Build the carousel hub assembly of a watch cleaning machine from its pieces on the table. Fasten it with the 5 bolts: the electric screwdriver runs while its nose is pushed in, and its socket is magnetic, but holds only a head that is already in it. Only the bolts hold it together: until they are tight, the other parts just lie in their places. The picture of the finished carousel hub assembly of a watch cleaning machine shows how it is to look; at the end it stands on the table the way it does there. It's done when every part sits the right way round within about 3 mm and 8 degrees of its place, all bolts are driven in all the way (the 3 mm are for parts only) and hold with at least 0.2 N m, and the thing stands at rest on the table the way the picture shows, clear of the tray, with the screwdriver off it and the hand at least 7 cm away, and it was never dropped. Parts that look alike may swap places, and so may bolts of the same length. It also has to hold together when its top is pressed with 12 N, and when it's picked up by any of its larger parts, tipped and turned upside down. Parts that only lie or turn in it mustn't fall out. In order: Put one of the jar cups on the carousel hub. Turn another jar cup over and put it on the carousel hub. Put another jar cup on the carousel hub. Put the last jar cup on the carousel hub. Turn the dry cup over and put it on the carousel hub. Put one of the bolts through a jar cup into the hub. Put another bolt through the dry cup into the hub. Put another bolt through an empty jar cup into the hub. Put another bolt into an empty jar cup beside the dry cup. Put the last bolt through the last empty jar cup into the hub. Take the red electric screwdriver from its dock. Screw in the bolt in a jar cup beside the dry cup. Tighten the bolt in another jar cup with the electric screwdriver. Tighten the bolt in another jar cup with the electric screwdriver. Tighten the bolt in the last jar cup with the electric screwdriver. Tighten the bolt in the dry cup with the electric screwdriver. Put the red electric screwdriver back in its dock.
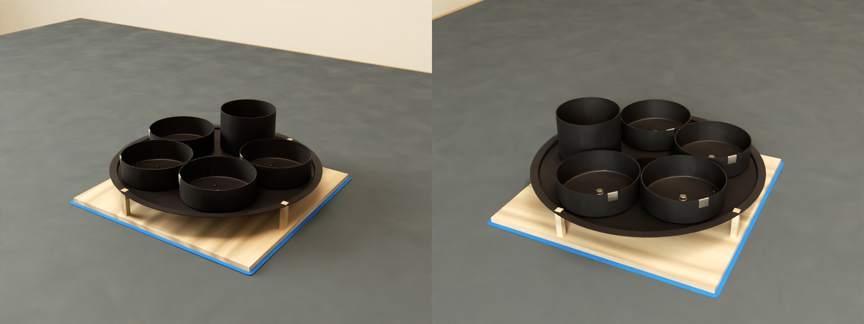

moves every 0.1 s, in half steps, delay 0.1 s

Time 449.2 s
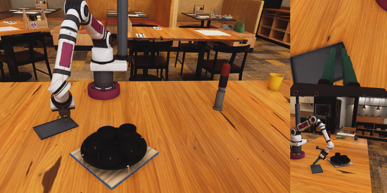C526 R426624449481579559595499532013

R500512500
R500506500
R500504500
hold
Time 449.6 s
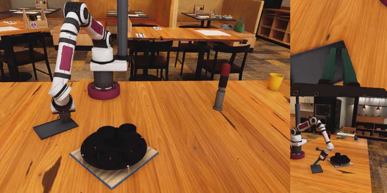C526 R425626449481579559595500532013

hold
R500500500500500500487
hold
hold
hold
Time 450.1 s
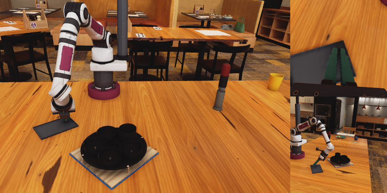C526 R426626449481579559595500532006

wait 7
R500494500
R500488500500496500500
R498488501500484500500
R497492499500472500500
